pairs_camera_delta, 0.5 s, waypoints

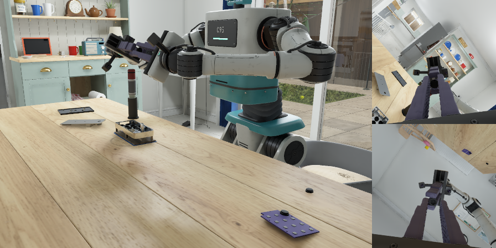R -149 -228 1058, 45 22 -87, 78 38 50, 24. L -140 -221 1025, -58 -30 76, 45 -89 -1, 16. Base. Camera 1112, 0 -97 -26

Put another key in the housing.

R: position x=+4 y=+3 z=-10 | L: grip=-6 | base forward=+0 left=+0 turn_left=+0.0
